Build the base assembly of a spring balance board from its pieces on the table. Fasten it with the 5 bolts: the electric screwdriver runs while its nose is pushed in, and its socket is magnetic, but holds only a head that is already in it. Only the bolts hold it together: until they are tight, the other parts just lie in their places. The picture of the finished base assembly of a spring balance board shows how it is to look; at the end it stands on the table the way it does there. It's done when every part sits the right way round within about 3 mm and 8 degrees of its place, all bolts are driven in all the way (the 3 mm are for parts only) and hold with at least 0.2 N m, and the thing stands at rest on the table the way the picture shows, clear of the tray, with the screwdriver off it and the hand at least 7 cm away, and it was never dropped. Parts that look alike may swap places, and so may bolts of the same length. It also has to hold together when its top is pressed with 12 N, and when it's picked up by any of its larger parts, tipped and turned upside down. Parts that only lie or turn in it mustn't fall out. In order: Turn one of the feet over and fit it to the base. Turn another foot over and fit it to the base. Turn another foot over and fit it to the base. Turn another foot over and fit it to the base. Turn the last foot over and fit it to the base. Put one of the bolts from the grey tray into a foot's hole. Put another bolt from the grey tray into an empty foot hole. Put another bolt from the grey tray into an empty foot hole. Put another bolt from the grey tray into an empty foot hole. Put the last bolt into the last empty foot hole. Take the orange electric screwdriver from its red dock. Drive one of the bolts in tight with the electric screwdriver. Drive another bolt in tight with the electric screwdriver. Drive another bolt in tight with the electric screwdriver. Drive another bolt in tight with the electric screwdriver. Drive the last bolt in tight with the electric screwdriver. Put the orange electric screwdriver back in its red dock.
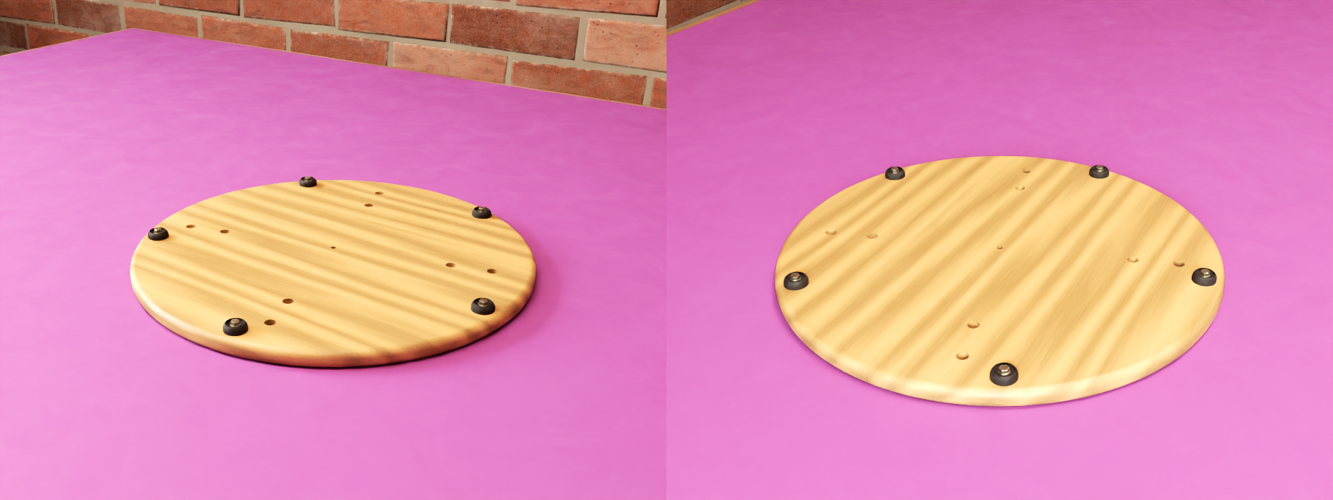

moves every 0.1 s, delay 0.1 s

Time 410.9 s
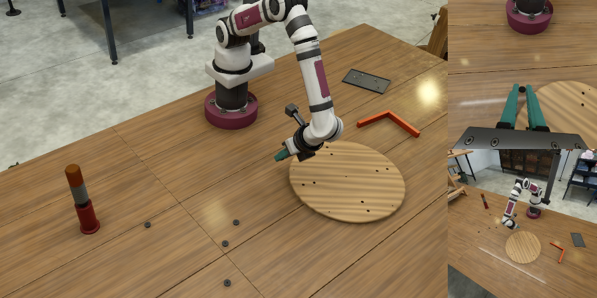C542 R539703469477584549591500542015

R519499509487513495500
R519499508487512495500
R518499508486512495500
R518499509485512495500
R518500509484511496500
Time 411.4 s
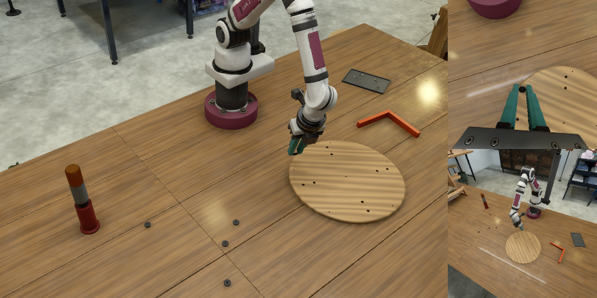C542 R549703473494596529598501520015

R517500508484510497500
R516500508484509498500
R516500508485509499500
R514500507487507499500
R512499506488506499500
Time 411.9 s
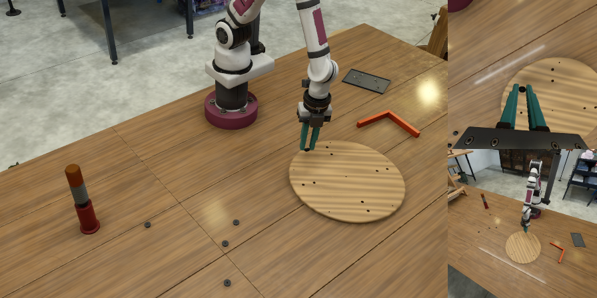C542 R559703478499600500600501503015

R510500505490505499500
R509501504491505499500
R508501504492504500500
R508500505492504500500
R508501505492504500500
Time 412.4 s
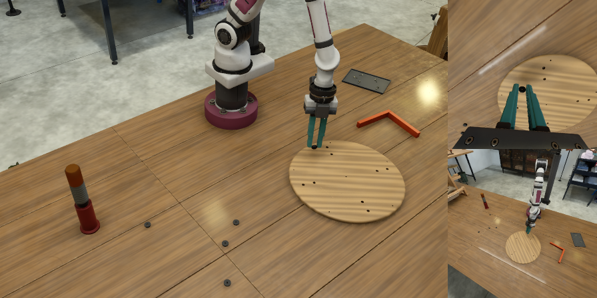C542 R564704480498598482600501495015

R509501504491503500500
R509501504490504500500
R510502505489504500500
R512502506486505501500
R515502507483505502500
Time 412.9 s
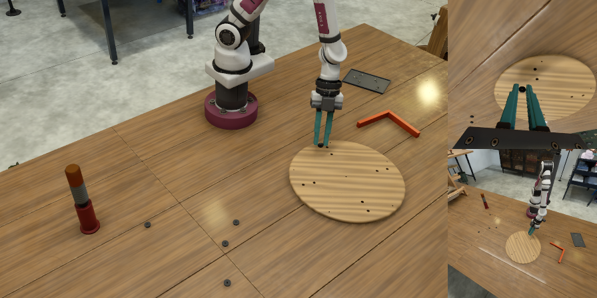C542 R569704482495593463599500488015

R516503507482505502500
R516504507482505502500
R515505508482504502500
R514506508482504503500
R512507506484503503500
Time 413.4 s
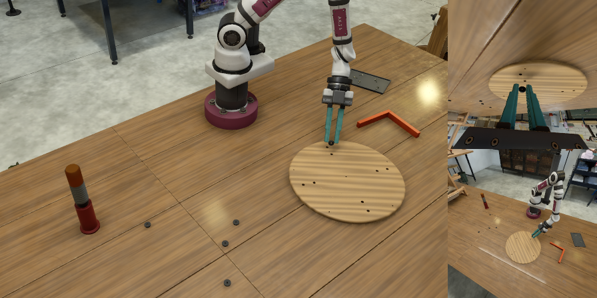C542 R578707487485573433598500478015

R510508505488502502500
R506507503493501501500
R502504501
hold
hold
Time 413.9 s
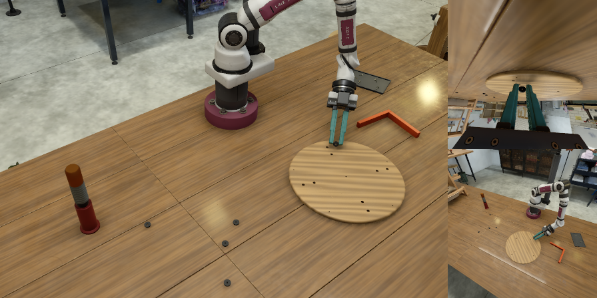C542 R581710488482563425597499476015

hold
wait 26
R499501500
R499502501
R498503501500500501500
R498504500
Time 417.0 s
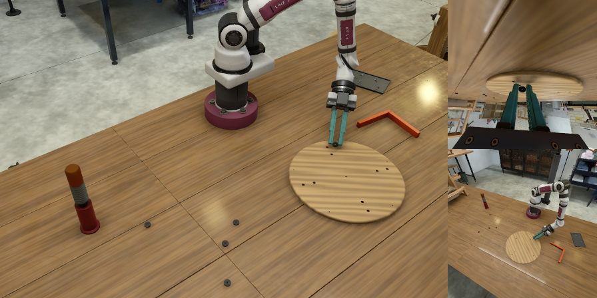C542 R581710488482564425597500476015

R499504500
hold
R501501500
hold
hold
hold
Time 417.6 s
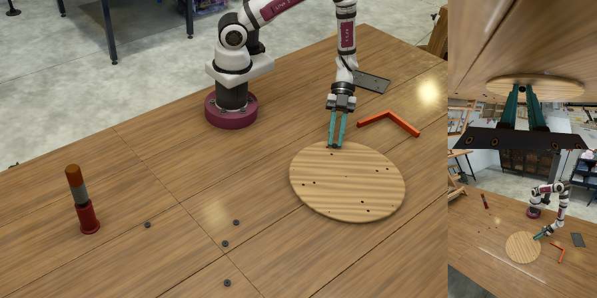C542 R581712488482564425597500476015

hold
hold
hold
hold
hold
R500500500500500500511
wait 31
R500498500501500500500
R500497500504501499500
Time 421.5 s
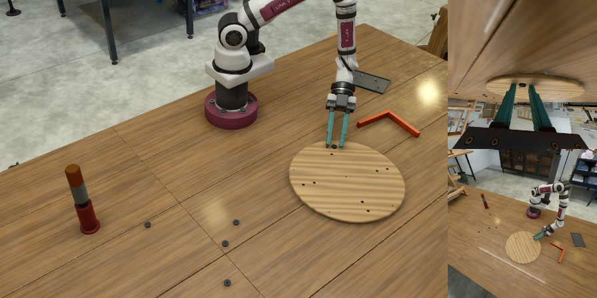C542 R581712488482564425597500476026

R500496500509504497500
R500496499513505496500
R501497500515506496500
R501498500517507495500
R501498500517507494500
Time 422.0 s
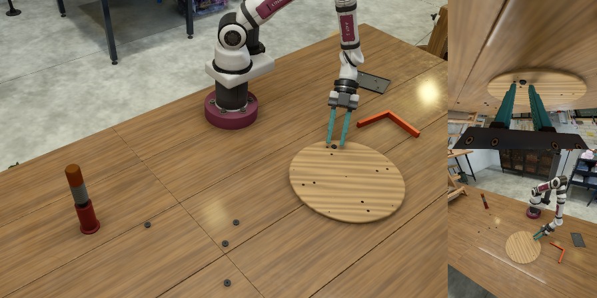C542 R581710488481577439595500470026

R500498500517507494500
R500499501517507494500
R500501500516508493500
R500502500515507493500
R500502500512505494500
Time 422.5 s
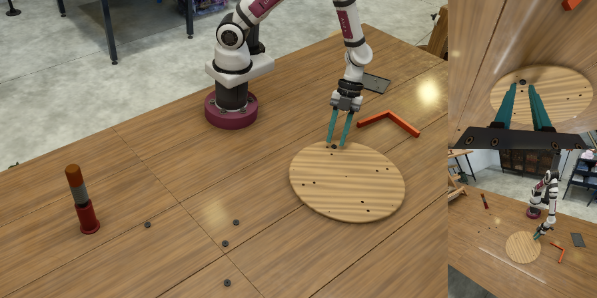C542 R581709488485594468590500457026

R500503499508503496500
R500503499504502498500
hold
hold
hold
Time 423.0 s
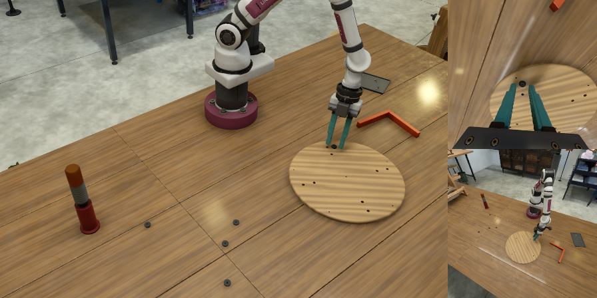C542 R581710488490598481588500452026

hold
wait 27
R500501500
R500502500
R500503500
R499504500
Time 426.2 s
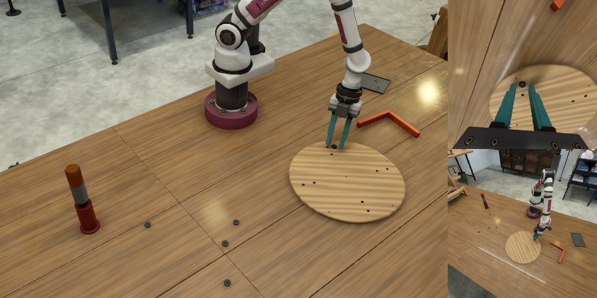C542 R581711488490598481588500452026

R499504500
hold
R500501500
R500500500500500499497
hold
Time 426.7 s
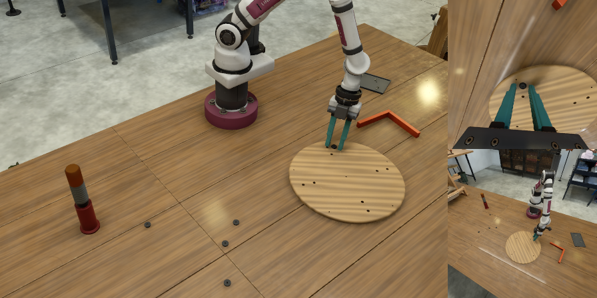C542 R580712488490598481588500452026

R501500500500500500500
R500500500500500501497
R500500500
R500500500500500500497
hold
